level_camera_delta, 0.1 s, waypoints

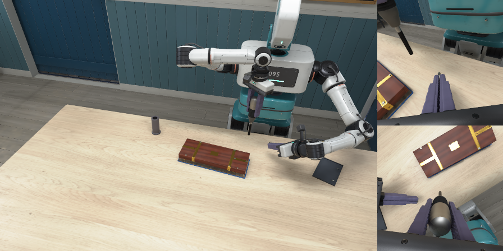R 288 707 992, 1 100 1, -56 0 83, 37. L 387 866 941, -35 59 73, 91 5 40, 2. Base. Camera 938, 0 62 78, 100 0 0

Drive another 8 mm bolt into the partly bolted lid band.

R500499500500500500463 L460513518517498506498 B500500500
